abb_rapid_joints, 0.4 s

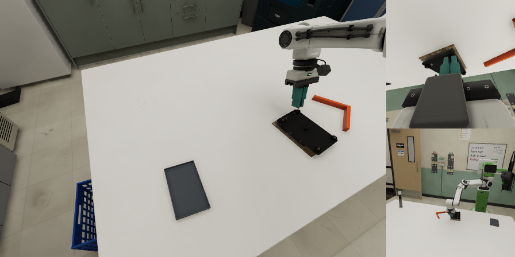R joints 57 94 -121 62 113 -90 7, 767 -383 55, -42 6 -91, -14 -99 0, 6. Torso joints 341. Base. Head -25 52. Camera 511 163 495, 56 -26 -79, -42 -91 0
MoveAbsJ [57.2,94.0,-120.9,62.1,112.9,-90.1,6.6], vmax, fine, tool0;
g_MoveTo 6.1;
Set_torso [340.8];
Set_base [0.0,0.0,0.0];
Set_head [-25.0,52.0];

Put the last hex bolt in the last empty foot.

MoveAbsJ [57.0,93.7,-121.0,61.3,112.7,-90.0,6.6], vmax, fine, tool0;
g_MoveTo 3.8;
Set_base [0.0,-0.1,0.0];
Set_head [-24.9,52.0];
